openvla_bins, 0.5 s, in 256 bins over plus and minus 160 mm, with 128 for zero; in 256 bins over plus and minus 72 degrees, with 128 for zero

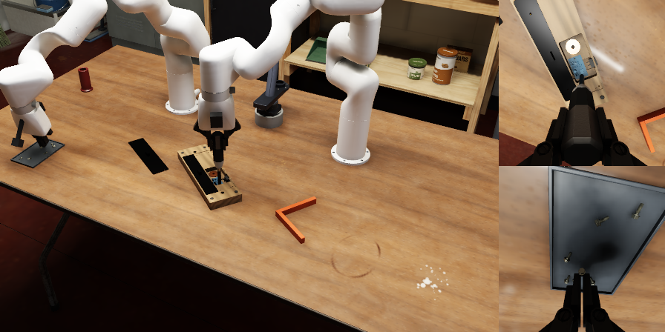R -676 -88 1840, 8 64 77, -96 -17 23, 2. L -89 -71 1588, 0 78 62, 100 -3 4, 30. Camera 1049, 0 -81 -58

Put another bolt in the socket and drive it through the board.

128 128 128 128 128 128 0 128 124 124 128 128 128 0
